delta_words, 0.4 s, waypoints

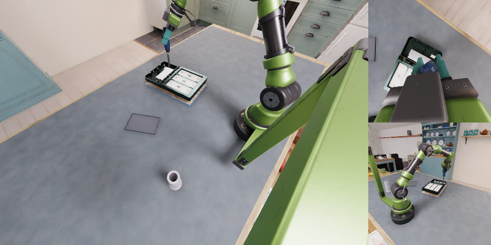R -99 327 721, -51 86 -2, -8 -2 100, 34. Camera 533, 0 84 55, 100 0 0

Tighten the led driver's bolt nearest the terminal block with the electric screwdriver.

R left 2 down 8 near 3 close 34
